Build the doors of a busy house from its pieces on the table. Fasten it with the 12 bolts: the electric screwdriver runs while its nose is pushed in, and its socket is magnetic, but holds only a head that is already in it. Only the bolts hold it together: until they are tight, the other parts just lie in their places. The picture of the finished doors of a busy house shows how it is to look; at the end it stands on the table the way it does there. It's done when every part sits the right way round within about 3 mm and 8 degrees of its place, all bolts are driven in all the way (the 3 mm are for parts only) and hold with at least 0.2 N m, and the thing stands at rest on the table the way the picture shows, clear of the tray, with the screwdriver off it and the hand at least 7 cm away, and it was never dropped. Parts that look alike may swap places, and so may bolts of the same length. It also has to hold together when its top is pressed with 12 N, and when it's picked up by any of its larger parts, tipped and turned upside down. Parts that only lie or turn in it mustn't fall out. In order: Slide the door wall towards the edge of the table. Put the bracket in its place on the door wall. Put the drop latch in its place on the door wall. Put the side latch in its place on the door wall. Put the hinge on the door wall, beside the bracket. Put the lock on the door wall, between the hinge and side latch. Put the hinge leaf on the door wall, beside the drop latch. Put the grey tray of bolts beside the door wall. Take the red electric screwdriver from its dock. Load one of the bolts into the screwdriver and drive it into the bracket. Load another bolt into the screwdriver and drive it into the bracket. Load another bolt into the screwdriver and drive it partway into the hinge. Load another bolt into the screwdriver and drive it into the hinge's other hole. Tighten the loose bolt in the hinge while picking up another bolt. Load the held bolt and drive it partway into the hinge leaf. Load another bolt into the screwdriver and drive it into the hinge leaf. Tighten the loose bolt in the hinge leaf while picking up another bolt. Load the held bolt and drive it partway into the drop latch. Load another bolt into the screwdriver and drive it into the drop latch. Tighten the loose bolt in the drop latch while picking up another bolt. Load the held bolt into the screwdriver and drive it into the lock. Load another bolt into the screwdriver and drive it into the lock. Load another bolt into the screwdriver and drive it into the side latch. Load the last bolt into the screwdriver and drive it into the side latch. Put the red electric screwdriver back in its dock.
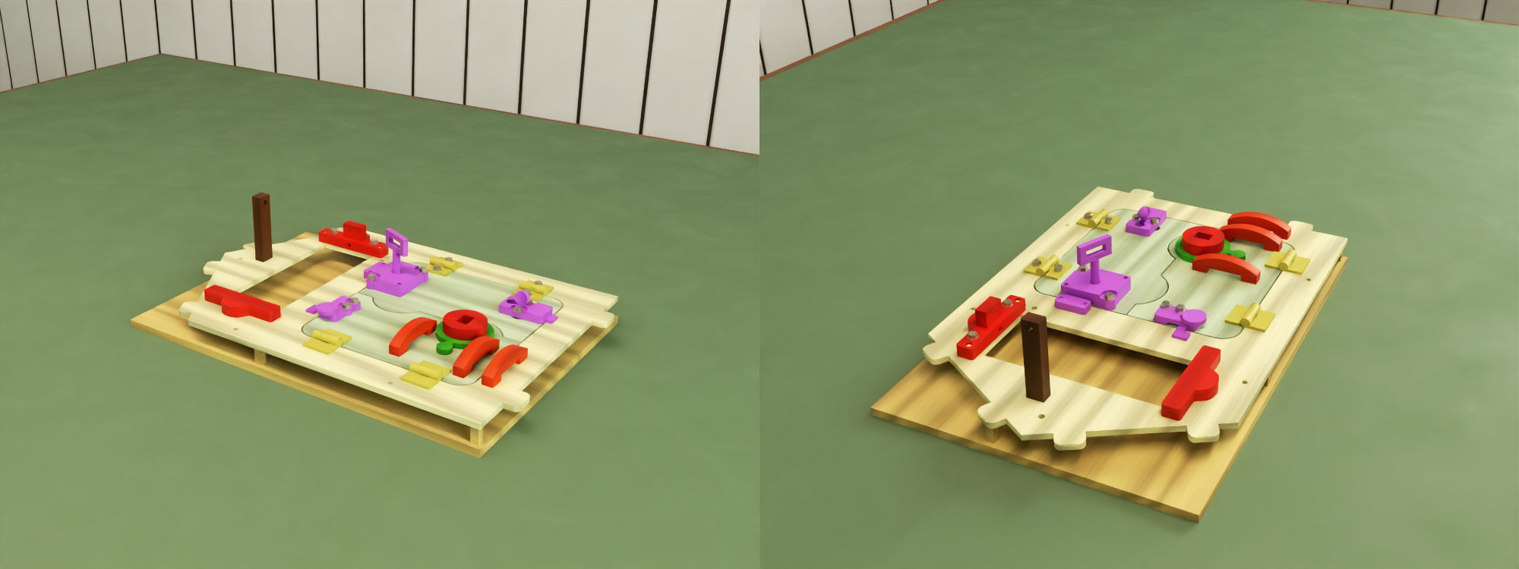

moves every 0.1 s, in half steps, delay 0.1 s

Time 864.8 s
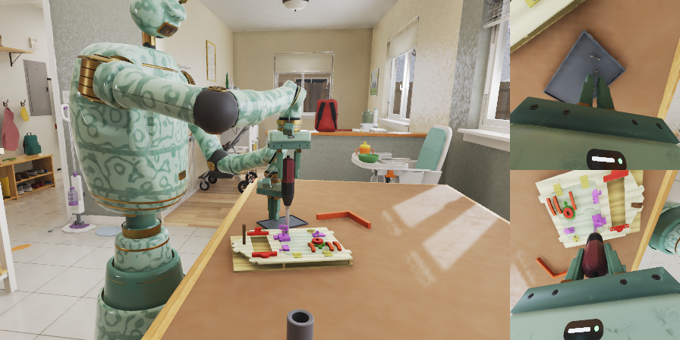C512 R525555479499600501401500489034e481507421 L518601520500600499417500555008e467560570

hold
R498508501
hold
hold
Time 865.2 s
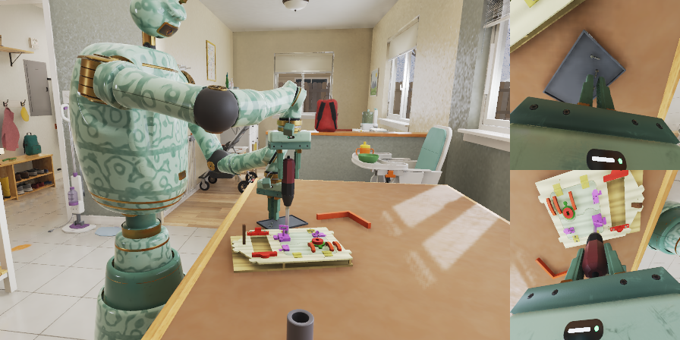C512 R525556480499600500401499489034e481507422 L518601520500600499417500555008e467561570

hold
hold
hold
R498508501
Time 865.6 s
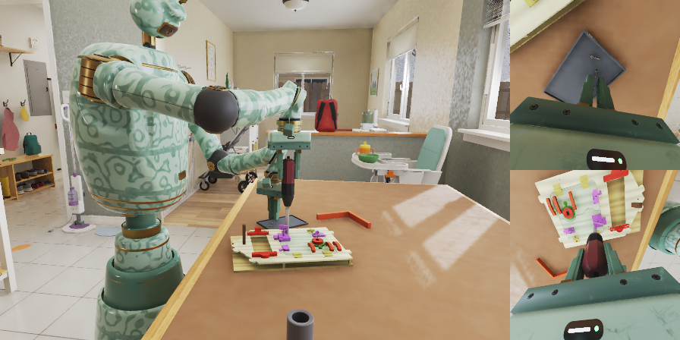C512 R525556480499600500401500489034e481508422 L518601520500600499417500555008e467561570

hold
hold
hold
hold
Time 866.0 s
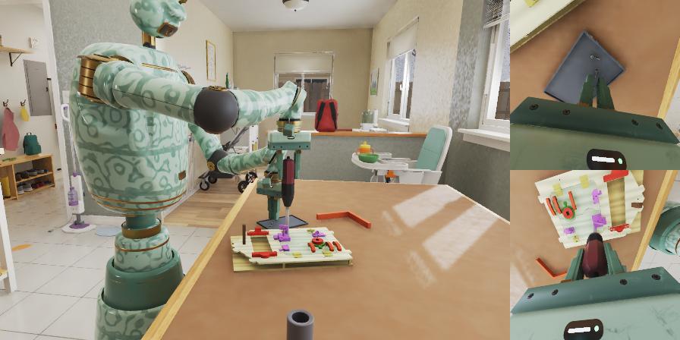C512 R525556480500600500401500489034e481508422 L518601520500600499417500555008e467561570

hold
R497508499
hold
hold
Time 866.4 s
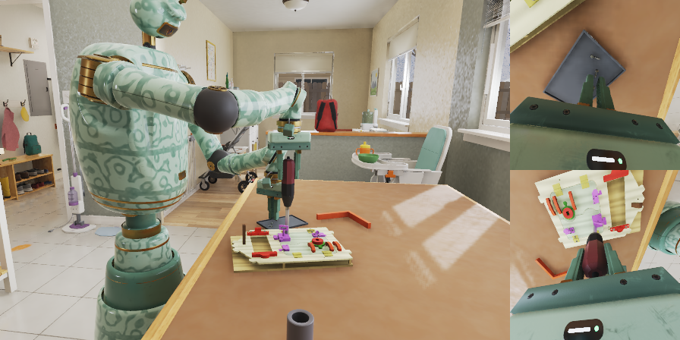C512 R525556480500600500401500489034e481508421 L518601520500600499417500555008e467561570

hold
R500508500
hold
hold
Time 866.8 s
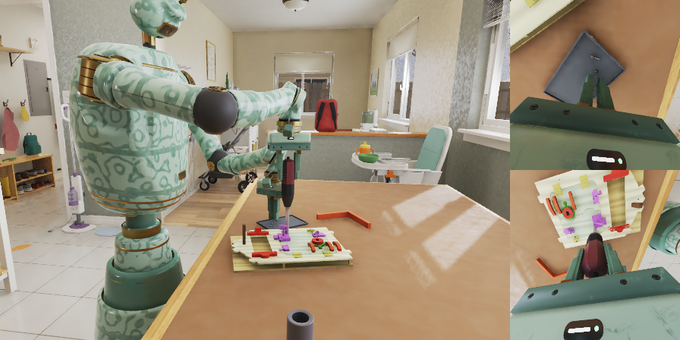C512 R525556479500600500401500489034e481508421 L518601520500600499417500555008e467561570

hold
hold
hold
hold
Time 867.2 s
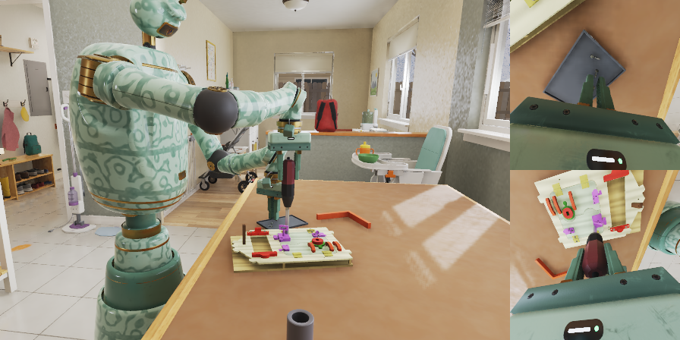C512 R525557479499600501401499489034e481508422 L518601520500600499417500555008e467561570

R498508501
hold
hold
hold
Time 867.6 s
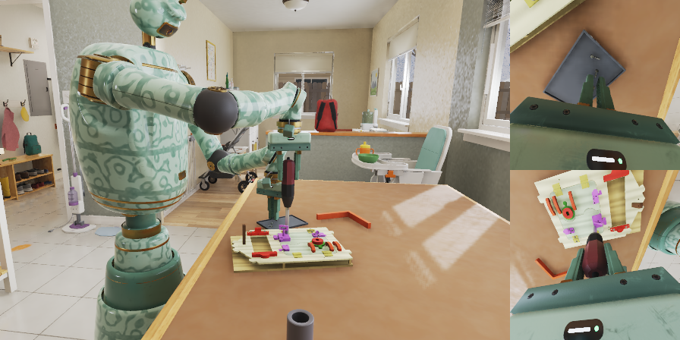C512 R525557480500600500401500489034e481508422 L518601520500600499417500555008e467561570

hold
hold
hold
L500502500
L500504500500502500500
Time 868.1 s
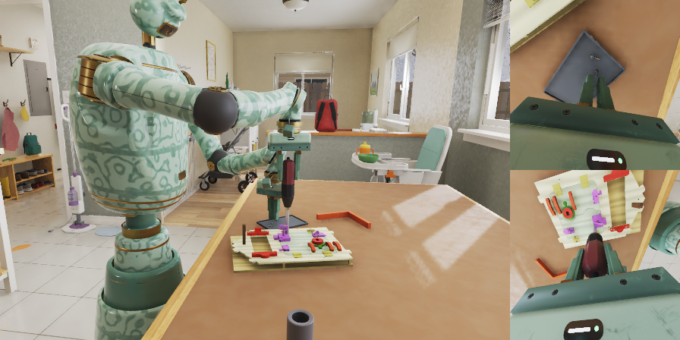C512 R525557480500600500401500489034e481508422 L518601520500600499417500555008e467561570

L500508500
L500508500500504500500
L500508500
L500508500
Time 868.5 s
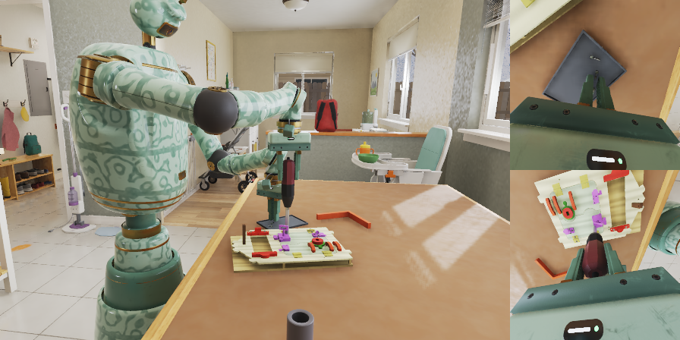C512 R525557480500600500401500489034e481508422 L518603520500600499417500556008e467561570

L500510500
L500510500
L501508502
L500506500
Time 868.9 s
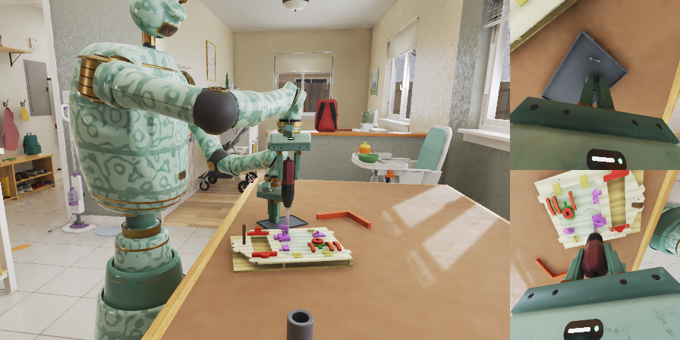C512 R525557480500600500401500489034e481508422 L518605520500600500418500557008e467561571

hold
L500500500
hold
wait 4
L498500501500500500492
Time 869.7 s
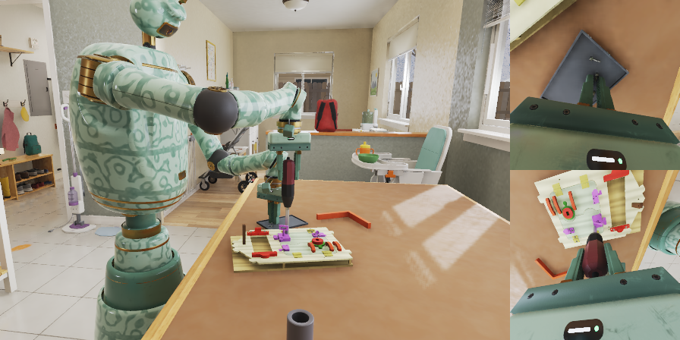C512 R525557480500600500401500489034e481508422 L518605520500600500418500557008e467561570

hold
hold
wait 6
L501494502
L501482502
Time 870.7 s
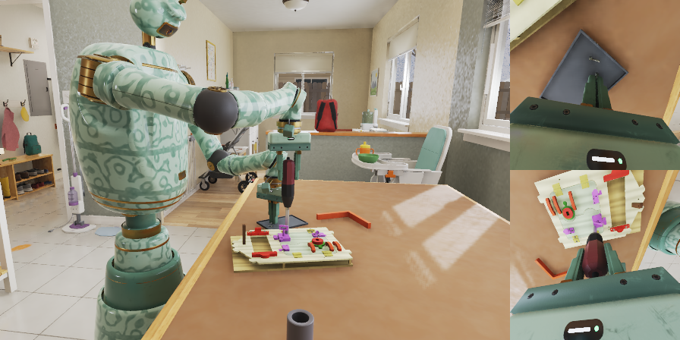C512 R525557480500600500401500489034e481508422 L518605520500600500418500557002e467561571

L500466500
L500462500
L499470498
L499482498
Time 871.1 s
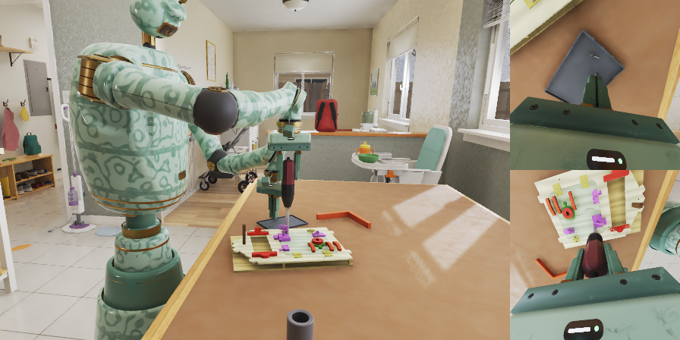C512 R525557480500600500401500489034e481508422 L518599520500600499418500557002e467561569

L500490500
hold
R498508501
hold
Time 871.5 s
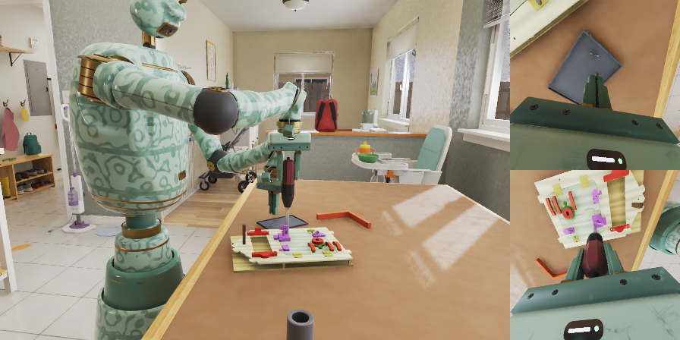C512 R525557480500600500401500489034e481508422 L518597520500600500418500557002e467560569

hold
hold
hold
hold
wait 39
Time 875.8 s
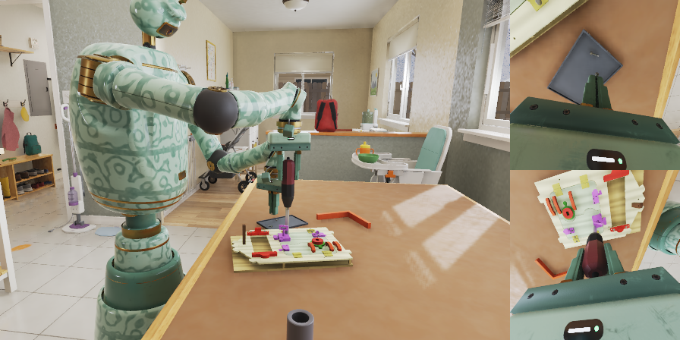C512 R525557480500600500401500489034e481508422 L518597520500600500418500557002e467560569

hold
hold
hold
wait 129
L504496495497496499500
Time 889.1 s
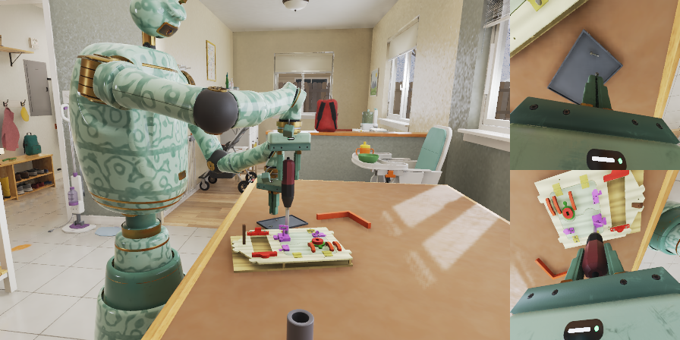C512 R525557480500600500401500489034e481508422 L518597520500600500418500557002e467560569

L507488488493492497500
L513482479486480493500
L518482469472464487500
L523486463459452486500
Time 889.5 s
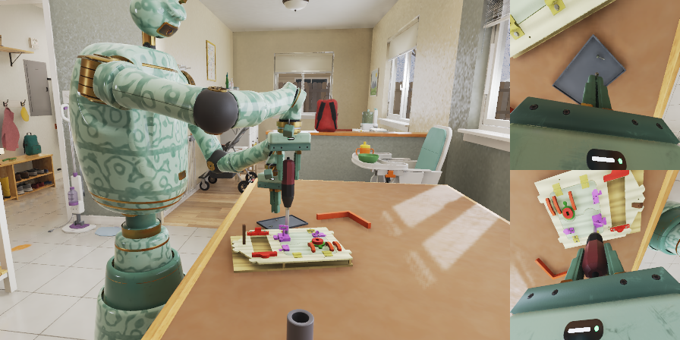C512 R525557480500600500401500489034e481508422 L520594516505599489411509544002e466561568

L526492463452444486500
L526494463447442490500
L526492463442444493500e436524495
L525490462438446498500e421522461
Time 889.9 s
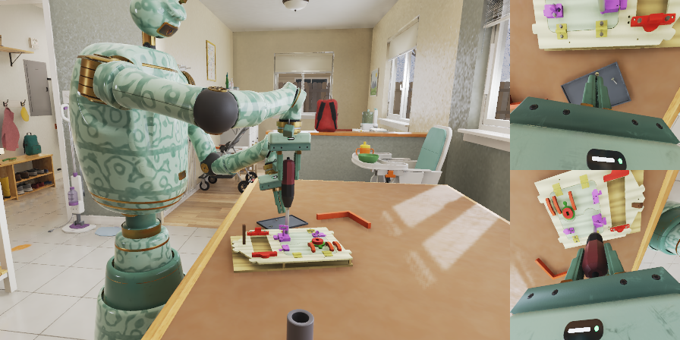C512 R525557480500600500401500489034e481508422 L525593509519591464403523505002e460564571

L523490463439446502500e423518453
L524492464438450505500
L524494467440456507500e457508490
L524502467451468506500e479502502
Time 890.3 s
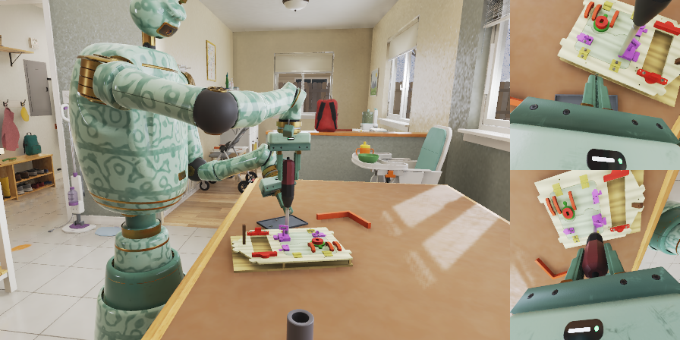C512 R525557480500600500401500489034e481508422 L530591501535570438408512462002e447567564

L522512464467480505500
L520520462481490503500
L518526466
L513526477
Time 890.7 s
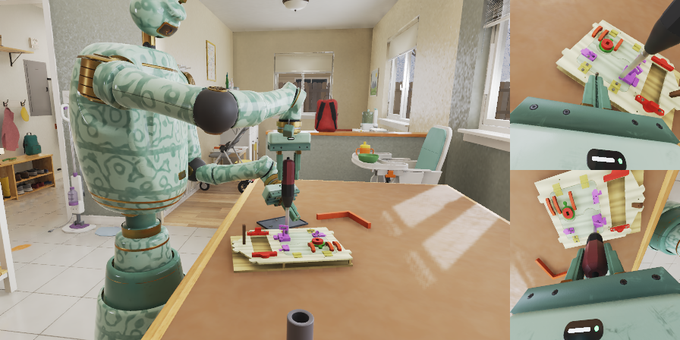C512 R525557480500600500401500489034e481508422 L535594493541557429414499449002e446567561

L507522486
L503518493
L502516499
L501512502
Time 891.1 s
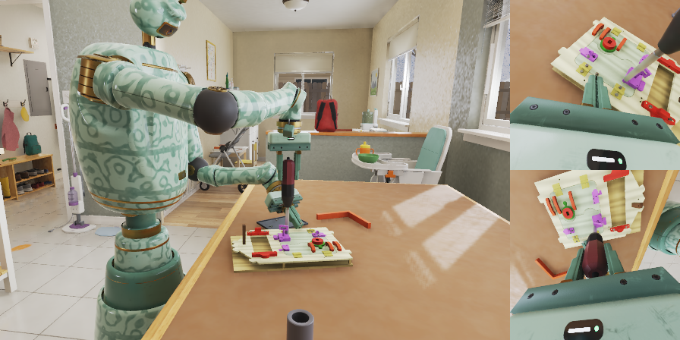C512 R525557480500600500401500489034e481508422 L536598491541557429414499449002e447566560

L498510501
L498510501
hold
hold
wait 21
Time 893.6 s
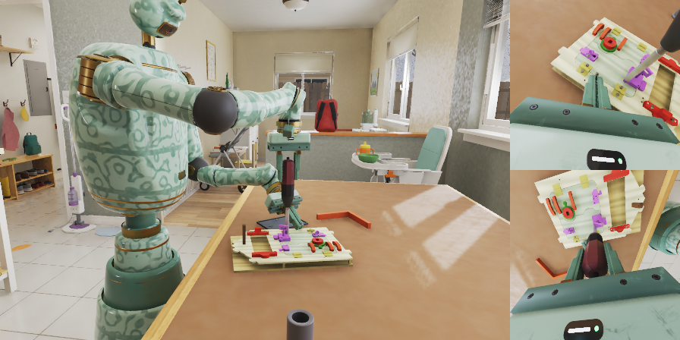C512 R525557480500600500401500489034e481508422 L536598491542556429414499449002e447566560

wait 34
R500508500
R500504500
R500498500
R500488500
R500476500
R500456500
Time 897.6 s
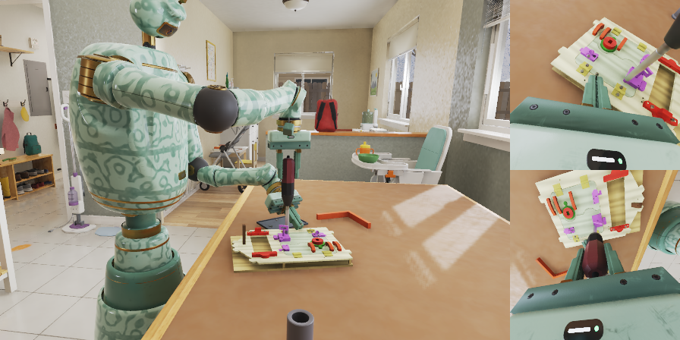C512 R525555479500600500401500489034e481507421 L536598491542556429414499449002e447566560

R500436500 L499508503
R500422500 L499504503
R498412494 L498496504
R491410479 L494480509e496502508
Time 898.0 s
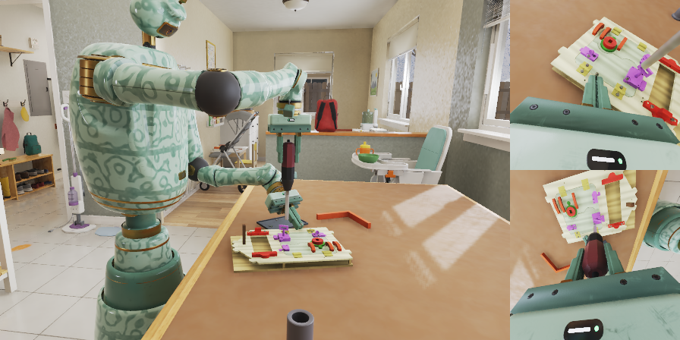C512 R525542479499600501401499489034e482499421 L536598491541557429414499449002e447566560

R484416465 L487464513
R483436456 L481452522
R484458455 L476446526502502496500
R490478471 L475450519509510482500
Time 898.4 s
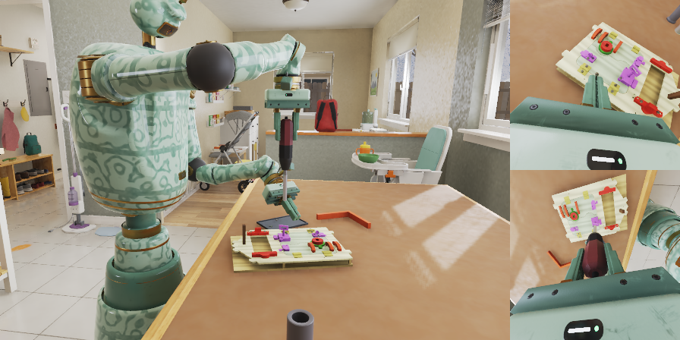C512 R522527471499600501401500489034e478486414 L533589496542557429414500449002e444567563

R496490486498500501500 L475460509518520466500
R498494497 L479474502529532449500
L486486497538540434500
L489494495544544425500
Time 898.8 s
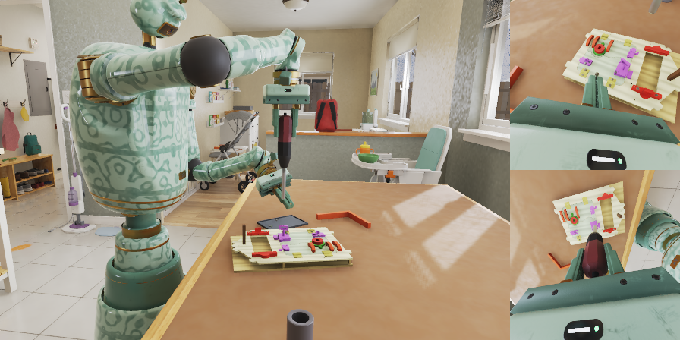C512 R521526469499600500401499489034e478485413 L529583497546556431411532466002e442568567

L491496494547544423500e516500559
L491496494548544424500
L491496494551542425500
L491498497554540426500
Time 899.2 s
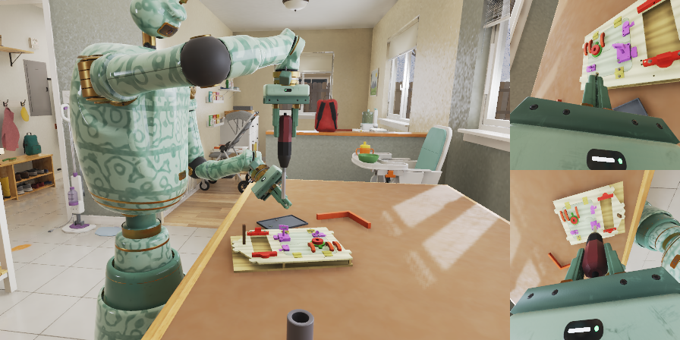C512 R521526469499600500401499489034e478485413 L527583496554551433439579511002e444568579

L491498497556540426500
L492496496558538428500e528488539
L491496494559536429500
L491496494560536428500
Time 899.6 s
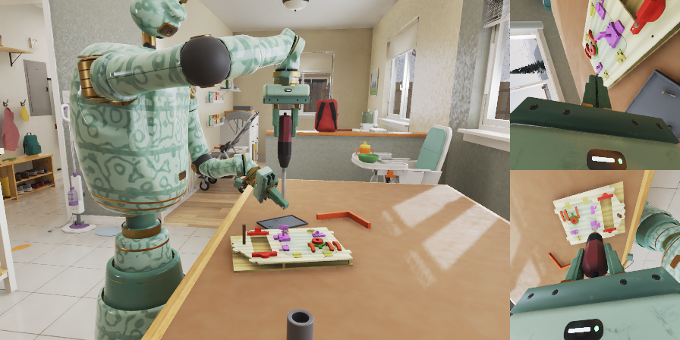C512 R521526469499600500401499489034e478485413 L526582495563546437495583555002e449566587

L491498494563534429500
L491498497565532432500e528486517
L491498497568530433500
L491498497568528433500
